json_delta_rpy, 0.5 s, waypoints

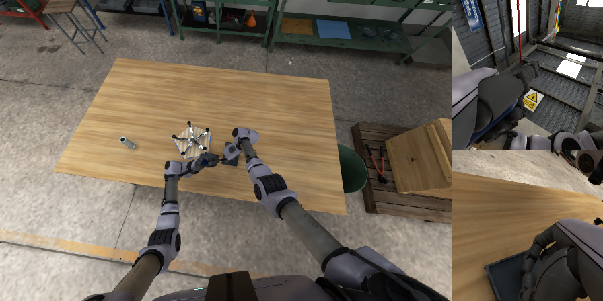R 491 -71 13, 0 0 -100, -31 95 0, 0, tips 15 40 108, 21 52 109, 5 44 67, -12 41 60, -27 39 54. L 368 14 306, -62 -70 35, -71 30 -64, 0, tips 66 -94 79, 21 -42 74, 5 -40 73, -11 -37 71, -28 -44 73. Base. Camera 215 -7 890, 36 -4 -93, -12 -99 0

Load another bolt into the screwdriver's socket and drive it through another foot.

{"right": {"position": {"x": -1.3, "y": -3.9, "z": 18.7}, "rotation": {"roll": 5.2, "pitch": 6.7, "yaw": -10.7}, "thumb": {"thumb_x": 1.0, "thumb_y": 3.6, "thumb_z": -1.5}, "index": {"index_x": 0.1, "index_y": -3.5, "index_z": -2.1}, "middle": {"middle_x": 0.0, "middle_y": 0.0, "middle_z": -0.1}, "ring": {"ring_x": 0.1, "ring_y": 0.0, "ring_z": -0.1}, "little": {"little_x": 0.2, "little_y": 0.1, "little_z": -0.1}}, "left": {"position": {"x": -2.2, "y": -50.8, "z": 0.8}, "rotation": {"roll": 0.4, "pitch": -0.6, "yaw": 0.5}, "thumb": {"thumb_x": -2.0, "thumb_y": -1.1, "thumb_z": 0.1}, "index": {"index_x": 0.0, "index_y": -0.7, "index_z": -4.3}, "middle": {"middle_x": 0.0, "middle_y": -2.0, "middle_z": -4.3}, "ring": {"ring_x": -0.1, "ring_y": -1.7, "ring_z": -4.5}, "little": {"little_x": -0.2, "little_y": 0.1, "little_z": -1.6}}, "base": {"forward": 0.1, "left": -0.3, "turn_left": 0.0}}
